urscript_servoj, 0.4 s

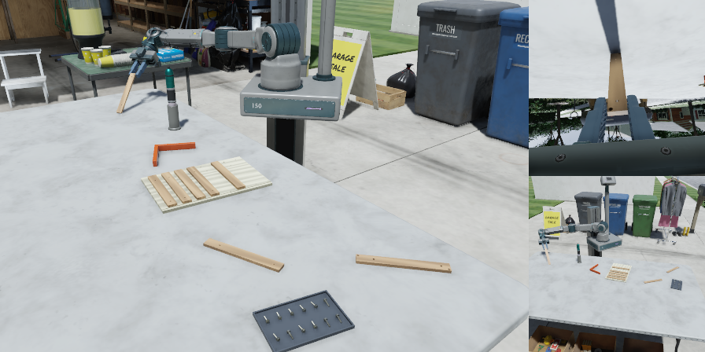R joints 141 97 95 45 138 -86 91, -94 -644 130, 83 -14 -55, 16 99 0, 23. Torso joints 519. Base. Camera 1607 222 556, -88 -16 -44, -18 98 0
servoj([2.4549, 1.6930, 1.6581, 0.7933, 2.4151, -1.4997, 1.5925])
rq_move(201)
set_torso([0.519])
set_base([0.000, 0.000, 0.0000])

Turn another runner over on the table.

servoj([2.4536, 1.5580, 1.4634, 0.8856, 2.1882, -1.4216, 1.6732])
rq_move(213)
set_base([0.000, 0.000, 0.0005])
